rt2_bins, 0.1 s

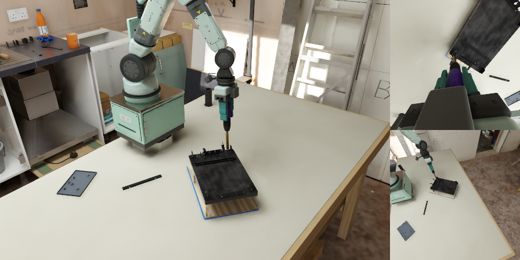R 373 72 225, 10 -8 -99, 13 -99 10, 34. Camera 1074 -875 838, -59 64 -50, 75 66 -3

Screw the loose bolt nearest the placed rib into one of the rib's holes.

0 128 128 130 128 128 128 189
